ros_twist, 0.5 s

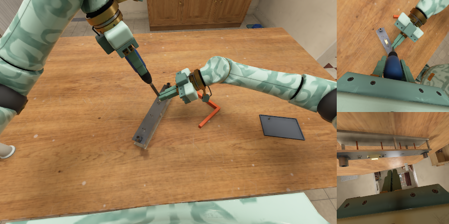R 499 -13 111, 0 86 -51, -100 0 0, 2. L 500 49 251, 0 -34 -94, -91 -39 14, 37. Base. Camera 172 -6 514, 54 -5 -84, -8 -100 0

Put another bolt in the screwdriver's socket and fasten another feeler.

right_twist: {linear: {x: 0.000, y: 0.001, z: 0.000}, angular: {x: 0.00, y: 0.00, z: 0.00}}
right_gripper: {position: 0.017}
left_twist: {linear: {x: 0.000, y: 0.000, z: 0.001}, angular: {x: 0.00, y: 0.00, z: 0.00}}
left_gripper: {position: 0.027}
cmd_vel: {linear: {x: 0.000, y: 0.000}, angular: {z: 0.000}}
